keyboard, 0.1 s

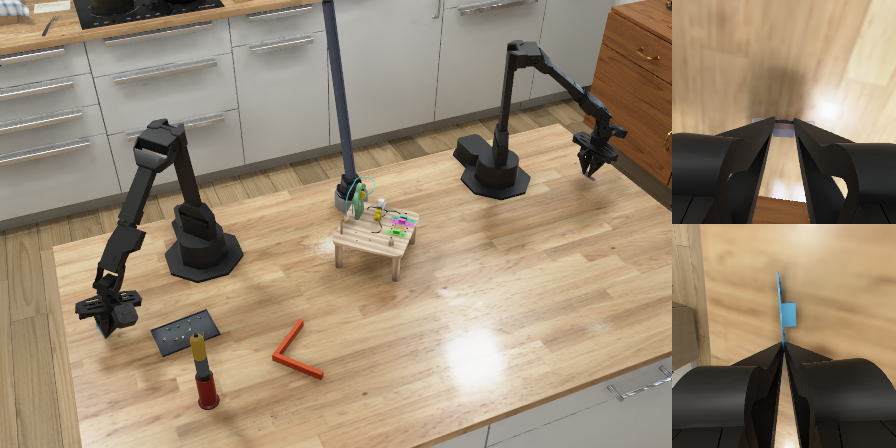R -580 1293 1189, -23 96 -17, 77 28 58, 0. L 768 1274 1831, -1 100 0, -51 0 86, 17. Camera 1310, -1 63 78, 100 1 0

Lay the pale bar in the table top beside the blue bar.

L> a4 r5 s3 q1 x5
